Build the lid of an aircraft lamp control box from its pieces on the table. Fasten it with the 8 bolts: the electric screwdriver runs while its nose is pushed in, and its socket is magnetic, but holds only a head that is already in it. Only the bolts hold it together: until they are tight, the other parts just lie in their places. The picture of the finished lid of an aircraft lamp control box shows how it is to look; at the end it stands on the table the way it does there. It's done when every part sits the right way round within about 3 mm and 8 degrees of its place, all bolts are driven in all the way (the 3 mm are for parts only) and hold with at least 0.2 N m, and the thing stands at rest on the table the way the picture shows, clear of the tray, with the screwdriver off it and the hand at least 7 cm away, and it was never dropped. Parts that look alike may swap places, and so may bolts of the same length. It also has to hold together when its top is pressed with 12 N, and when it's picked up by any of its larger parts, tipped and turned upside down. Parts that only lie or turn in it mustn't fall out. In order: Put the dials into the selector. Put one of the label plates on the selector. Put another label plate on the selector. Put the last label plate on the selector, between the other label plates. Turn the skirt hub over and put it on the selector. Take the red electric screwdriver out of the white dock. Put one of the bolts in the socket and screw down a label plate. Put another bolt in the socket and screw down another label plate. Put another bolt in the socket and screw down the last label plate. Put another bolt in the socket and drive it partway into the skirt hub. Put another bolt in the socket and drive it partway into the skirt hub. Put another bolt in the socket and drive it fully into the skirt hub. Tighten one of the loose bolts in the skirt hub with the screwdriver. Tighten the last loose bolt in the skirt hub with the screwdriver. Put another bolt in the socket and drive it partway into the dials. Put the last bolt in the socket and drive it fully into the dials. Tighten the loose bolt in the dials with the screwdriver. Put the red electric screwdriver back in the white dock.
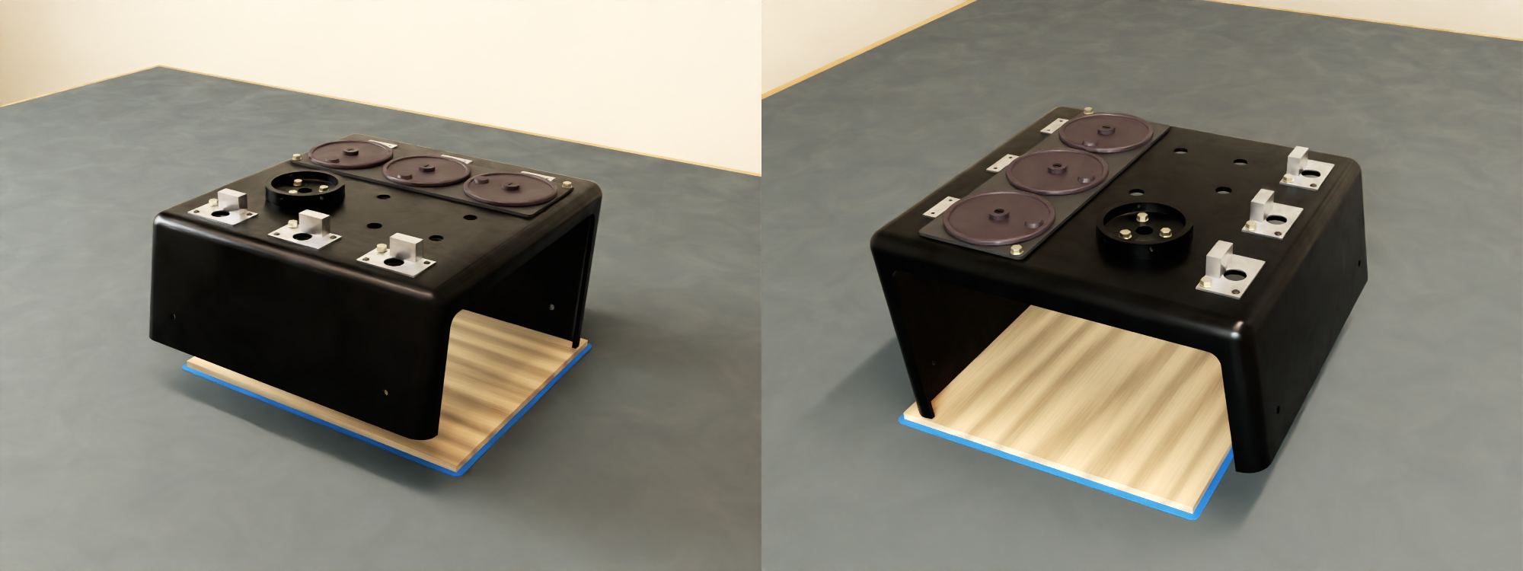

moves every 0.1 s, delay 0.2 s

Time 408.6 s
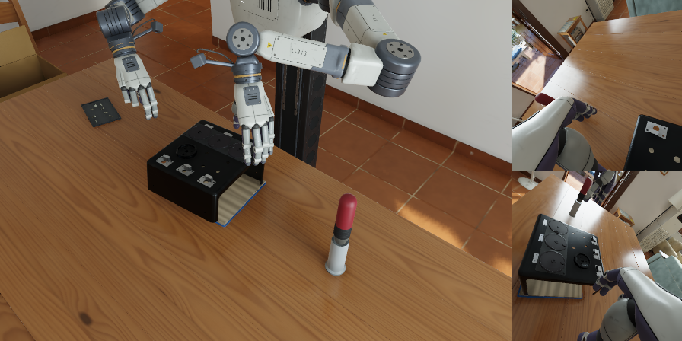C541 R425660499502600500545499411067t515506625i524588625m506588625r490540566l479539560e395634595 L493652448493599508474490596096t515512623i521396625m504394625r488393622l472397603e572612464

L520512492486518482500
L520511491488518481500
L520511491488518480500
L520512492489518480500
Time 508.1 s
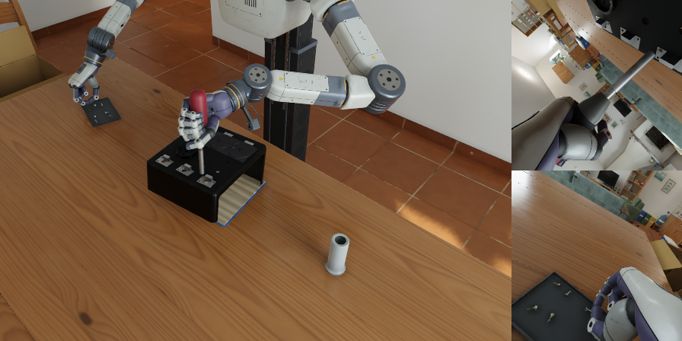C541 R356707570508598482425494434000t518540606i519550607m506545563r490543556l478542551e393639672 L463641435478505403595480478000t535443607i520466573m505465574r491470572l479472570e576642490

R500500501
Rt501505498
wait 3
R500499500
R499497502t500501499i499500499m500499503r500499502l501499502
R497495504t500497500i499506500m500499506r500499503l501499503
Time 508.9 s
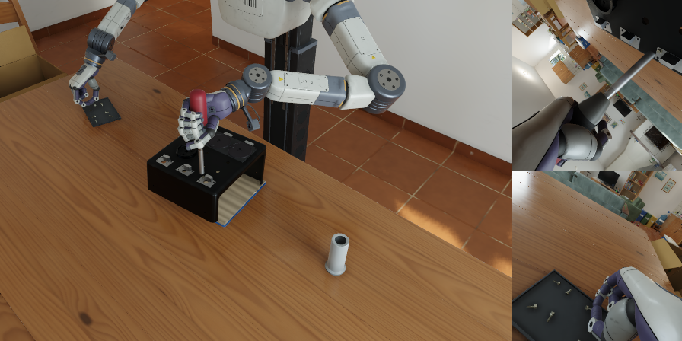C541 R355707570508598482425494434000t518540606i520550607m506545563r490543556l478542551e393639672 L463641435478505403595480478000t535443607i520466573m505465574r491470572l479472570e576642490

R494496507t500494501i499509501m500498507r500499506l500499505 Li500491482
R493497508i499508501m500500504r500499505l500499504 Ll499487474
R495499506t500496500m500500502 Lr500489475
Rm500500502r500500502l500500502
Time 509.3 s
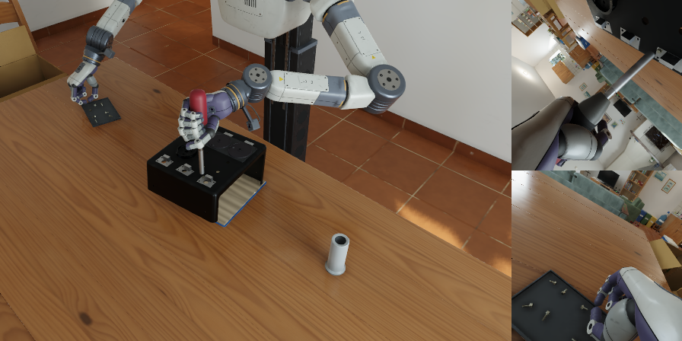C541 R354706572508598482425494434000t518536606i519557608m506543569r490541561l478540555e393638673 L463641435478505403595480478000t535443607i519466573m505465574r491470572l479472570e576642490

Rm500500502r500500502
Rm500500502r500500502l500500502
Rm500500502r500499503l501499502 Ll498488474
Rm500500502l501499502
Rm500500502 Li501491482r499489475
hold
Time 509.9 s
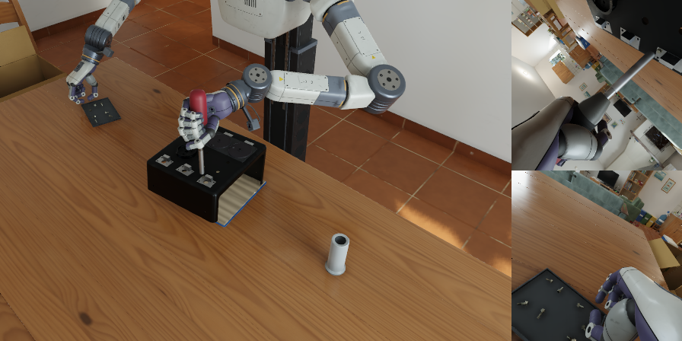C541 R353705573508598482425494434003t518534606i518560608m506543572r490540565l479539559e393636673 L463641435478505403595480478000t535443606i519466573m505465574r491470572l479472570e576642490

hold
hold
hold
hold
hold
hold
Lr498489475
Lt498486491
hold
hold
hold
Lt499487493
hold
Lr499489475
hold
Lt499487493
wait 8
Lt499487493
Li500491483
Lm501492476
Lr500489475
hold
Li501492482
hold
R501500501501503500500 Ll499487474
R502500503501506500500 Lr499489475
R504500505500512499500 Li501492481
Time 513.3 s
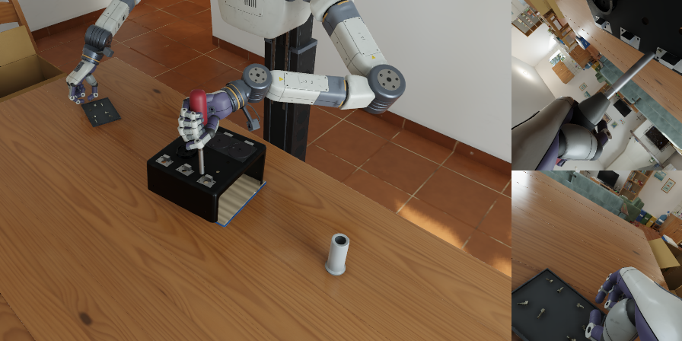C541 R353705573508598482425494434003t518533606i518560608m506543574r490540566l479539560e393636673 L463641435478505403595480478000t535443606i519465574m506465574r491470572l479472570e576642490

R505500506500518499500
R507500507501524498500
R507500509501528498500 Lm500492476l498488474
R507500510501529498500
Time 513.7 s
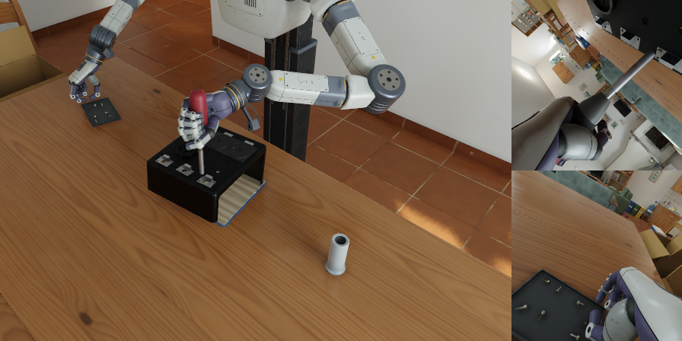C541 R354706574506598482416496446003t518533606i518560608m506543574r490540566l479539560e395639674 L463641435478505403595480478000t535443606i520465574m506465574r491470572l480472570e576642490

R507500510501529498500 Lr498489475
R507500508501527498500
R506501507501524498500e507518488
R505501505501517499500
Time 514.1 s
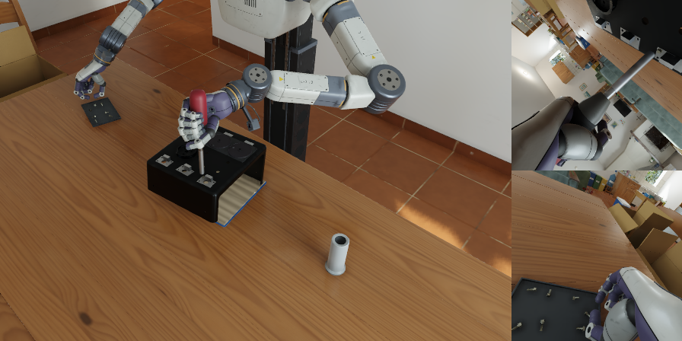C541 R357705578502598481401499484003t518533606i518560608m506543574r490540566l479539560e400648672 L463641435478505403595480478000t535443606i520465574m506465574r491470572l479472570e576642490

R503500503501511499500 Li501492480
R502500502
hold
hold
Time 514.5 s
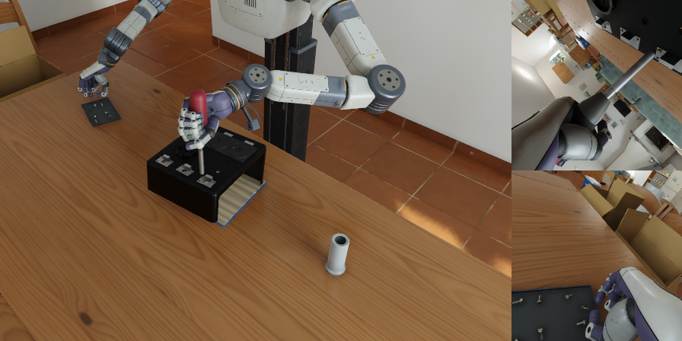C541 R359706580499598482400501510003t518533606i518560608m506543574r490540566l479539560e403654668 L463641435478505403595480478000t535443606i520465574m506465574r491470572l479472570e576642490

R500500500500500500500
Lr499489475
hold
hold
Lm500492476
Li500491481
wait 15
Li501491482
hold
hold
hold
Lt499487492
hold
hold
hold
hold
Lr500489475
hold
hold
Lt499488494
hold
Lr499489475
R503500499500502500500
R509500494500508500500
R518501486500514500500
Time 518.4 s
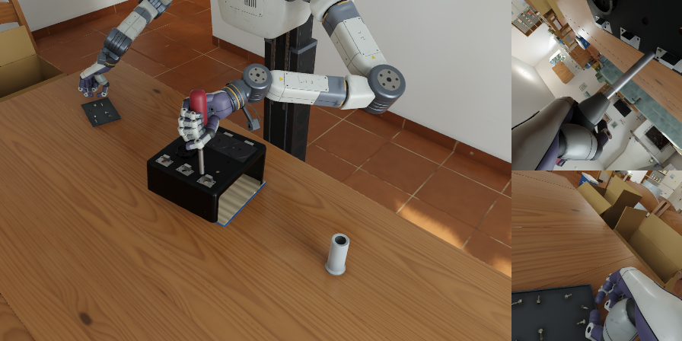C541 R359706580499598482401501511003t518533606i518560608m506543574r490540566l479539560e403654668 L463641435478505403595480478000t535443606i520466573m505465574r491470572l479472570e576642490

R527501479500520500500
R530499477500523500500
R527499480501520500500 Li500491482
R519499486501515500500 Lr498489475
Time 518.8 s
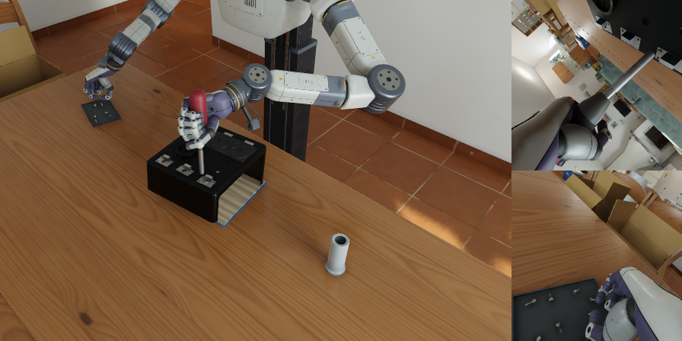C541 R365706575496598482404501528003t518533606i518560608m506543574r490540566l479539560e406663659 L463641435478505402595480478000t535443606i520466573m505465574r491470572l479472570e576642490

R510500494
Lt500487493
R500500501500500500500
hold
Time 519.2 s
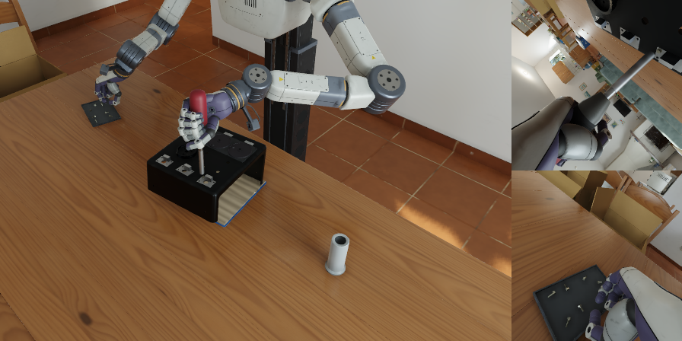C541 R373705569492598484412501548003t518533606i518560608m506543574r490540566l479539560e411670646 L463641435478505402595480478000t535443606i519466573m505465574r491470572l479472570e576642490

hold
hold
R500500500
Li501491482r499489475
Lt499487492
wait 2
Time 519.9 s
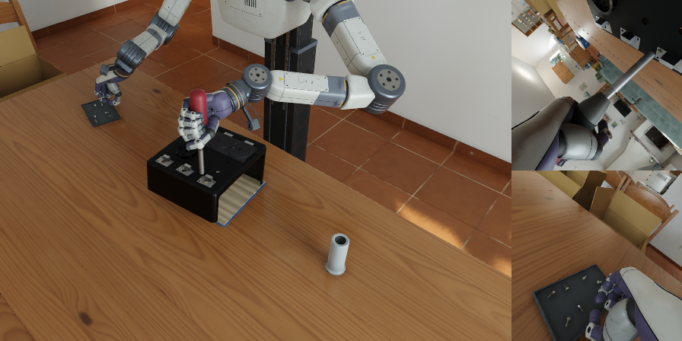C541 R373705569492598484412501548003t518533606i518560608m506543574r490540566l479539560e411670646 L463641435478505403595480478000t535443606i520466573m505465574r491470572l479472570e576642490

hold
hold
hold
hold
hold
Lt498488494
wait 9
Lt499487493
hold
hold
hold
hold
hold
Lr500489475
Li500491483
hold
hold
hold
R500501500 Lr499489475
R498503498e497498499
R497506496 Lt500487493
R495509494 Li501492482
R495511493
R496510494 Lt499487492
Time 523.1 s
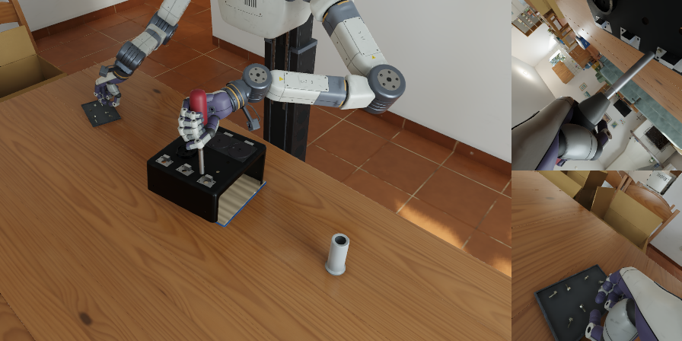C541 R373707568492598484412501548003t518533606i518560608m506543574r490540566l479539560e411670645 L463641435478505403595480478000t535443606i519465574m505465574r491470572l479472570e576642490

R498508496
R499506499 Li501492481
R500505500 Lr498489475
hold
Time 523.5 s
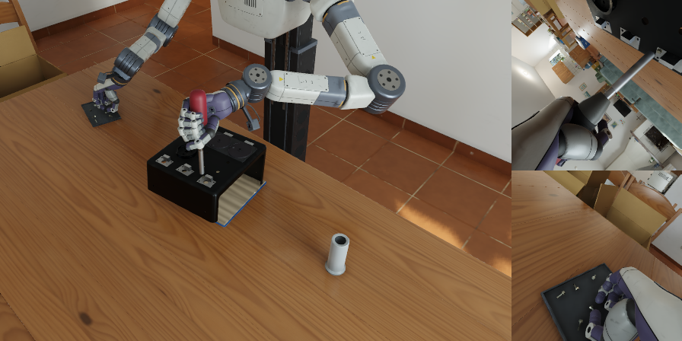C541 R371711566492599484413501548003t518533606i518560608m506543574r490540566l479539560e411671643 L463641435478505403595480478000t536443606i519465574m505465574r491470572l479472570e576642490

R500502500
hold
hold
hold
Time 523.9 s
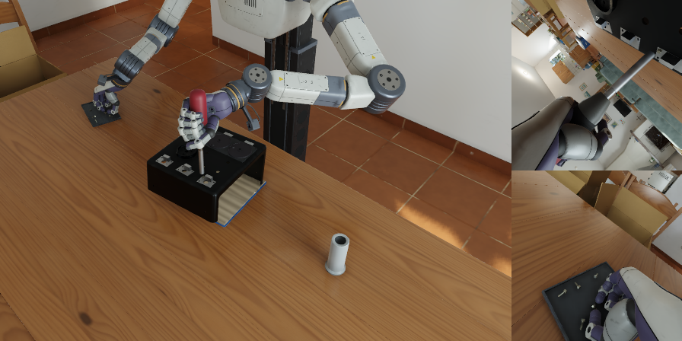C541 R371712566492598484412501548003t518533606i518560608m506543574r490540566l479539560e412671643 L463641435478505403595480478000t536442606i520466573m505465574r491470572l479472570e576642490

hold
Lt499488494
hold
R500501501 Li500491482
R500502501 Lt498487493r499489475
R500504501
hold
Rt500500501
hold
Ri499501501
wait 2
Rt499501501i499500501
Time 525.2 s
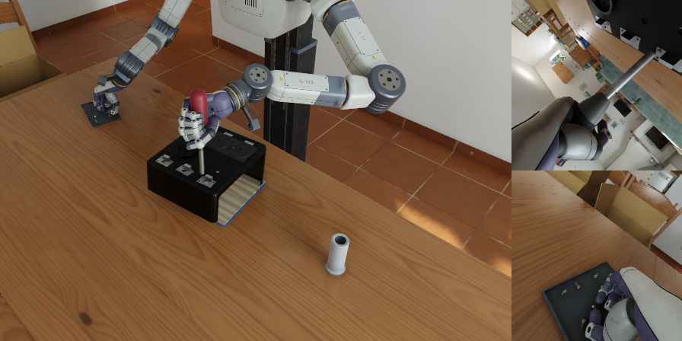C541 R371712566492598484412501548003t518534606i518560607m506543574r490540566l479539560e412671643 L463641435478505403595480478000t535443606i519466573m505465574r491470572l479472570e576642490

R500504500t499504501i500496501
Rt500504501
Ri500495500
Ri500495500
Rt500501500 Li501491482
Rt500497500i500498500
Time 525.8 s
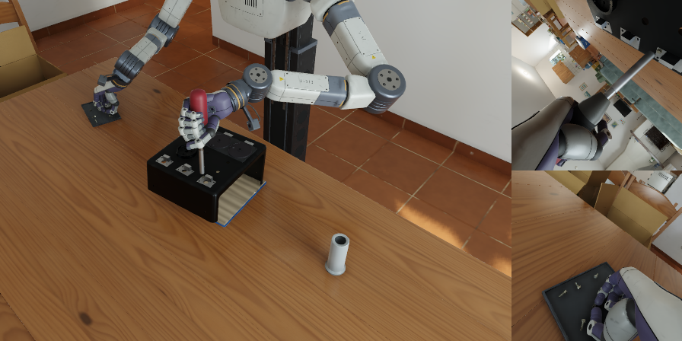C541 R371712566492598484413501548000t517538606i519556608m507543574r490540566l479539560e412671643 L463641435478505403595480478000t535443606i519466573m505465574r491470572l479472570e576642490

Rt500500499i500498499m500500499r500500499l500500499
Rt500501499i500498499m500500497r500500497l500500497
Rt500502500 Lt499487492
Rm500500497r500500497l501500497
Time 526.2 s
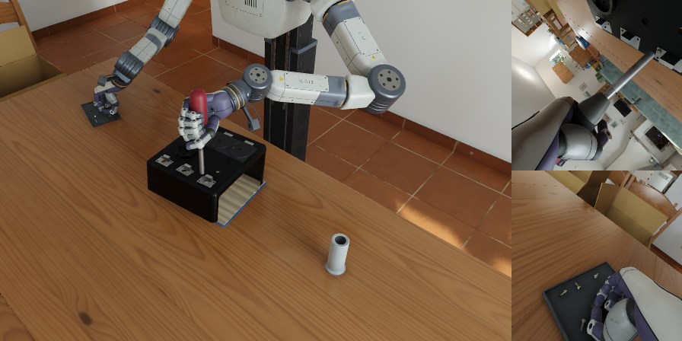C541 R371713566492598484413501548000t518538605i519552607m507543574r490540566l479539559e412671643 L463641435478505403595480478000t535443606i520466573m505465574r491470572l479472570e576642490

Rm500500497r500500497l501501498
Rm500500497r500500497l500501498
Rm500500497
Rm500501498r500501498l500501498e557531482 Lt500488494
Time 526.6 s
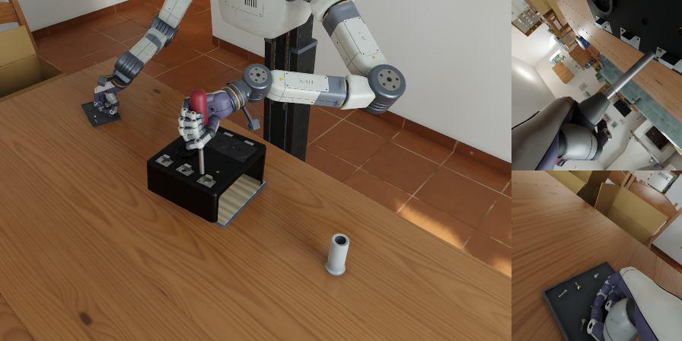C541 R371713566492598484413501548000t518538605i519552606m507543570r490540562l479539556e412671643 L463641435478505403595480478000t535442606i520466573m505465574r491470572l479472570e576642490

hold
R503504505i500498500
R500502502t500503499i500497499m500500499r499501499
R500501501i501496499m500500497r499501498l500500499
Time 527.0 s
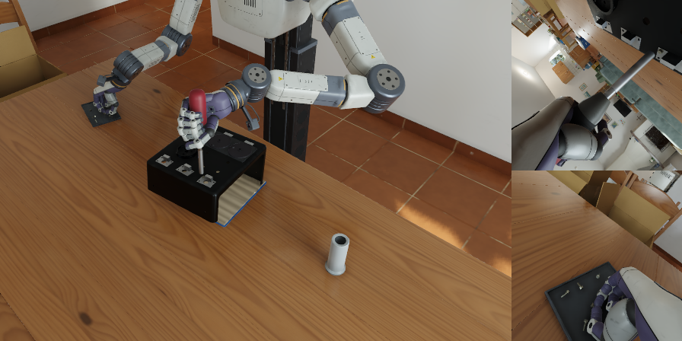C541 R371713565493598484412502548000t518539605i519552606m507544567r490541560l479541553e426679638 L463641435478505403595480478000t536443606i520466573m505465574r491470572l479472570e576642490

R500498501t500504499l500501498 Lt499487493
R500494501r500501498 Lr500489475
R500489500t500505498i500496498m500501499r500501498
R500484500m500501499l500500499
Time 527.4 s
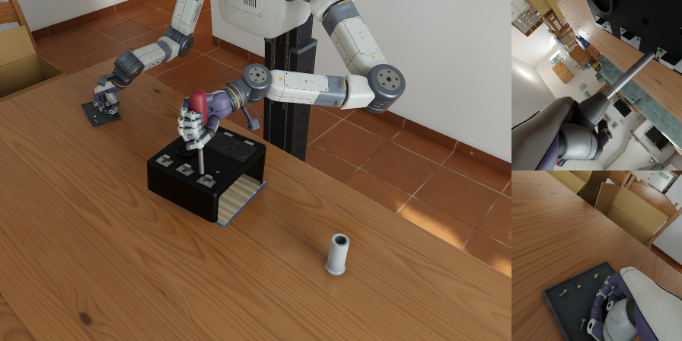C541 R371712566492598484412501548000t518538605i520551607m507544564r490542558l479541552e426679638 L463641435478505403595480478000t536443606i520466573m505465574r491470572l479472570e576642490

R500484500r500501499
R500487500
R500492500 Lr499489475
R500496501 Lt498487492
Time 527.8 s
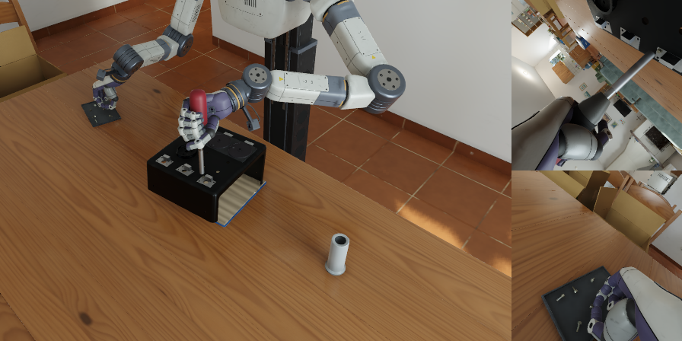C541 R371707566492598484412501548000t517539606i519551608m507545563r490543556l478542551e425678638 L463641435478505403595480478000t536443607i520466573m505465574r492470572l479472570e576642490

R500499501
hold
hold
hold
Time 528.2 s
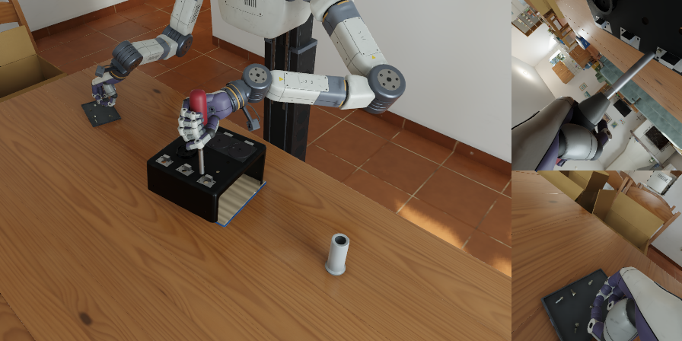C541 R371705566492598484412501548000t517539606i519551608m507545563r490543556l478542551e424678637 L463641435478505403595480478000t535442606i520466573m505465574r491470572l479472570e576642490

Lr498489475
Lt499488494
Rt501504498
hold
Li500491482
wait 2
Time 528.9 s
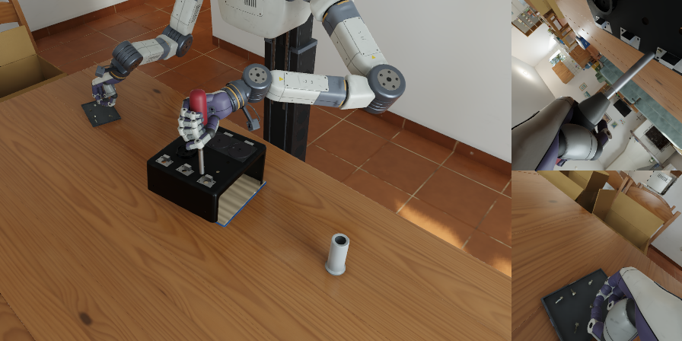C541 R371705566492598484412501548000t518539606i519551608m507545563r490543556l478542551e424678637 L463641435478505403595480478000t535443606i519466573m505465574r491470572l479472570e576642490

hold
hold
hold
Lr499489475
hold
Li501491482
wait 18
Ri501495497 Lr500489475
hold
hold
hold
hold
R502498499498499501500 L498495502r499489475
R504496496495497502500 L496491505501501500500
R508494492490493504500 L491484511501503500500
R511491488486490506500e507501522 L486478517501504500500
R515489485482487508500 L480471524501505500500
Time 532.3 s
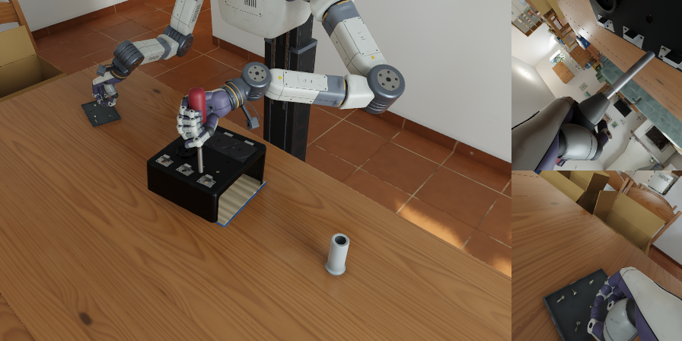C541 R372704565491598481412501547000t518539606i519551608m507545563r490543556l478542551e425679638 L462639435478505403595480477000t535443606i520466573m505465574r491470572l479472570e575641490

R516488482479485509500 L476469530501506499500
R517487481477484508500 L473470532500506499500
R517486480477484506500 L471474533501507500500r498489475
R517486479476483504500e505492530 L470479534501507500500
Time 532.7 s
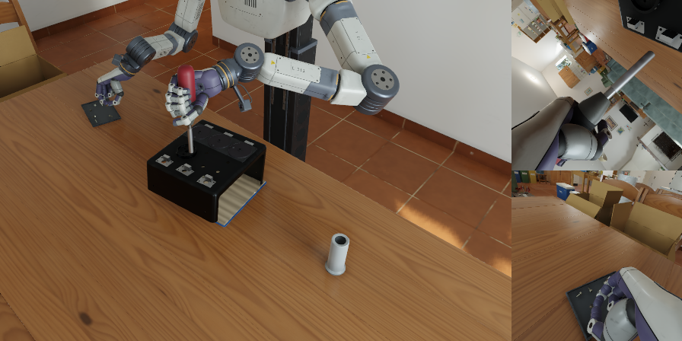C541 R377700558487590457405501531000t518539606i519551608m507545563r490543556l478542551e429679648 L455629444471505404594480471000t535443606i520466573m505465574r491470572l479472570e570639486

R516487479476483502500 L469483536501508500500
R516488479476482501500 L468489538500508500500
R516488479476482499500t500504498 L466493539501508500500
R516488478477482498500 L466498538501508500500
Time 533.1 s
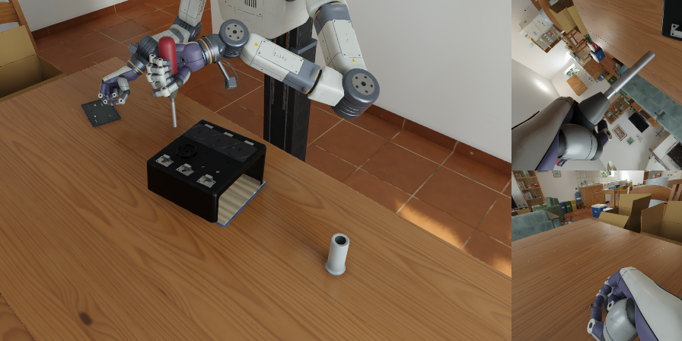C541 R384694548495570429400501508000t518539606i519551608m507545563r490543556l478542551e432676660 L442621458462505408590480462000t535443606i520466573m505465574r491470572l479472570e556641482

R515488478478482496500 L466500538501508500500
R514488477478481495500 L466502538500509500500
R514488477479480494500 L466503538501509499500
R514487476480480493500 L467506538501508499500
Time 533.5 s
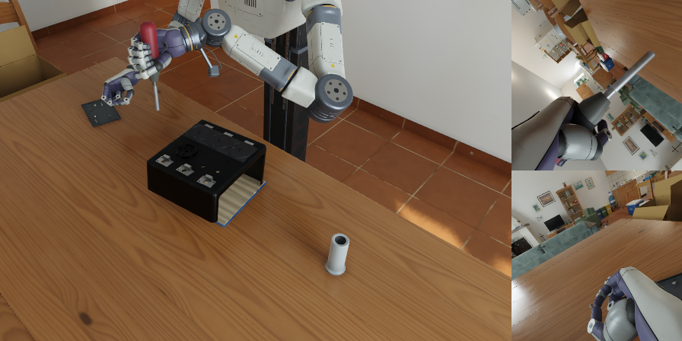C541 R392687538517545412402502482000t518539606i519551608m507545563r490543556l478542551e429673665 L428619474452505412585480452000t535443606i520466573m505465574r491470572l479472570e541644482

R514487476481479491500 L467508538501508500500r499489475
R514487475481479490500i501496497 L467513537501508500500
R513488476482479490500 L468515535500508500500i500491482
R512489477485481491500e465484467 L472516532500507499500
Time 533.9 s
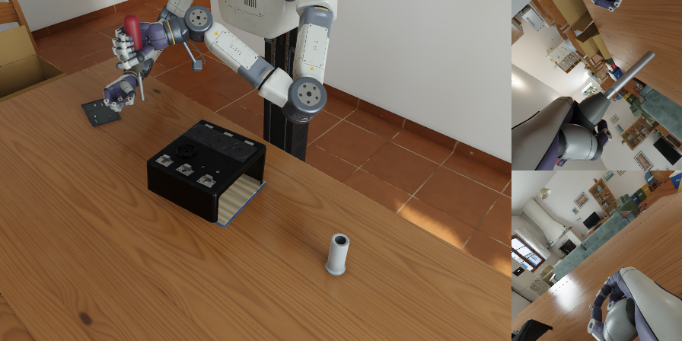C541 R399681529545516412411503455000t517539606i519551608m507545563r490543556l478542551e415667662 L414622490442505418579480443000t535443606i520466573m505465574r491470572l479472570e527648486

R511489478487482491500 L476515527501507499500
R512490481490486493500 L483512520501505500500
R510492485493491496500 L490510512501503500500
R508493490497495498500 L496505507t500487492
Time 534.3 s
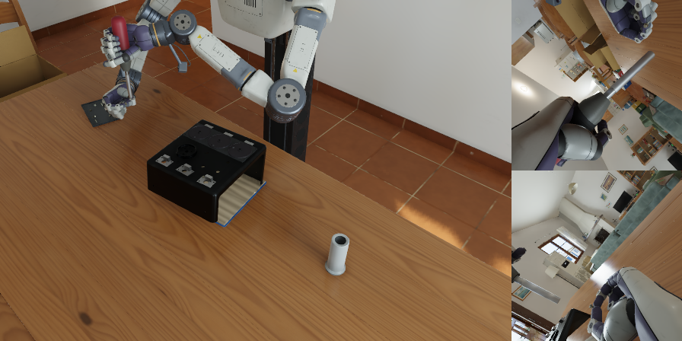C541 R406675520567489427426501432000t517539606i519551607m507545563r490543556l478542551e401661649 L401628503434504425573480435000t535443606i519466573m505465574r491470572l479472570e516651492

R505494493 L500502503
R504496496 L501500501
R503498498 Li501491482
R501499499 Lt499488493
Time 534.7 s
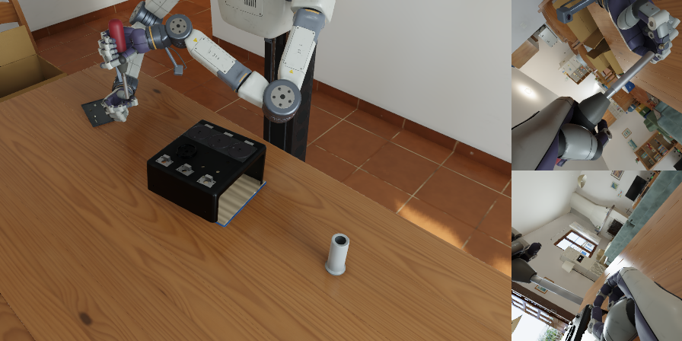C541 R409672515573482434433500426000t517539606i519551607m507545563r490543556l478542551e398660643 L398631506433504426572480433000t536442606i519466573m505465574r491470572l479472570e515653494

hold
hold
Lt499488494
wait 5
Rt501504498
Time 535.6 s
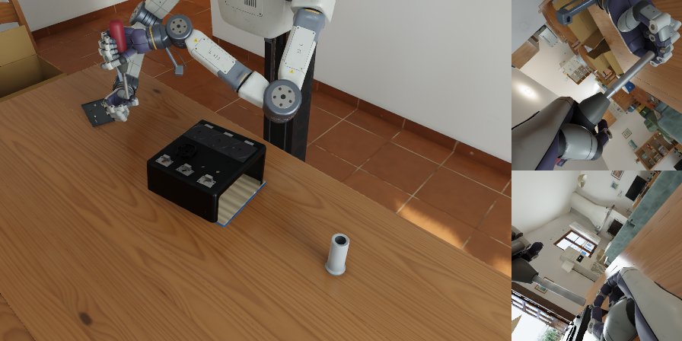C541 R410671515573483434433500426000t517539606i519551607m507545563r490543556l478542551e398661642 L398631506433504426572480433000t536443606i520466573m505465574r491470572l479472570e515653494

hold
Lt498487493
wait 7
L500499500500500499500r500489475
hold
hold
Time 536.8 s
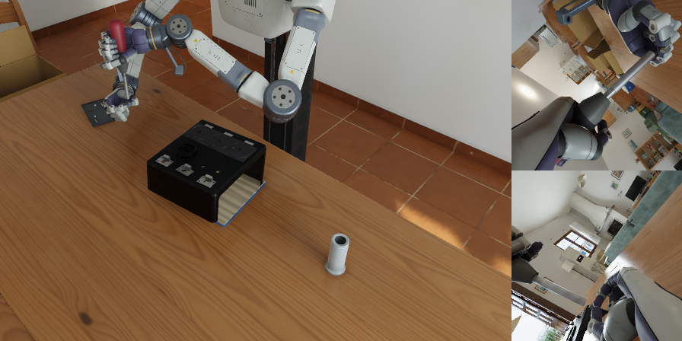C541 R410671515573483434433500426000t518539606i519551607m507545563r490543556l478542551e398661642 L398631506433504426572480433000t535443606i520466573m505465574r491470572l479472570e515653494

hold
hold
Lr499489475
hold
hold
hold
hold
hold
hold
Lr498489475
hold
Lt499487493
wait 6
R501499500499498500500 L500500501501502499500r499489475
R501499500499495500500 L500500502501504499500i500491483
R500500499500490500500 L499499502501507500500
R500500499500487500500 L498500502501509500500
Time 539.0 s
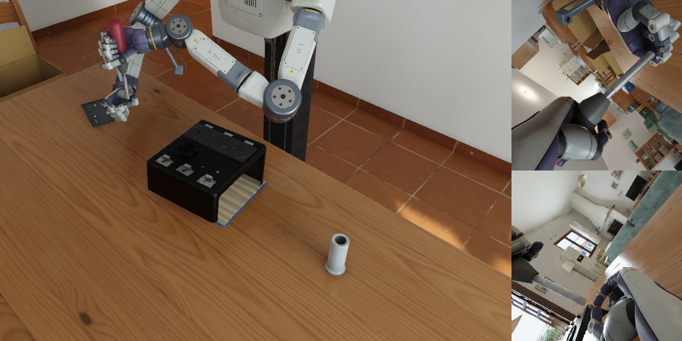C541 R410671515574482435433499425000t518539606i519551607m507545563r490543556l478542551e398660642 L398631507432505427571480433000t535443606i520466573m505465574r491470572l479472570e515653493

R499500499500486500500 L498500502501511499500
R499500500500486500500 L498500503500511499500
R500500500501489500500 L498499503500511500500
R500500500501492501500 L498500503501511499500
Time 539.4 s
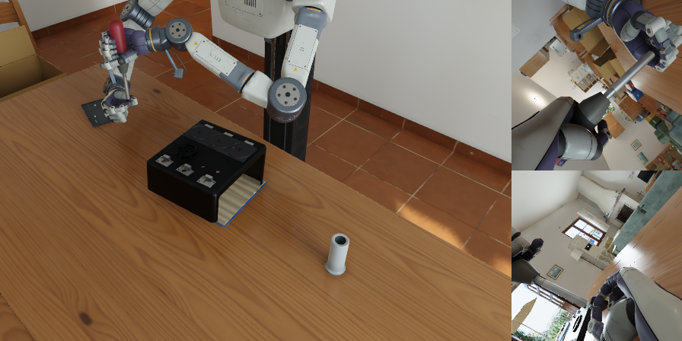C541 R410671515583482447446499416000t518539606i519551607m507545563r490543556l478542551e392655637 L397632508424505435563480425000t535443606i519466573m505465574r491470572l479472570e518649490

L498499501501508499500
L499499501501505499500
hold
L500499500500501500500
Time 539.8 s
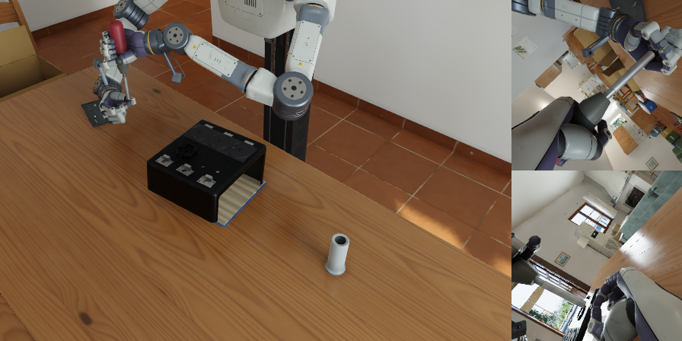C541 R410671515589483457456500410000t518539606i519551607m507545563r490543556l478542551e389651632 L396631509416505446552480417000t535443606i519466573m505465574r491470572l479472570e521643485

hold
Lt500487492i501491483
hold
hold
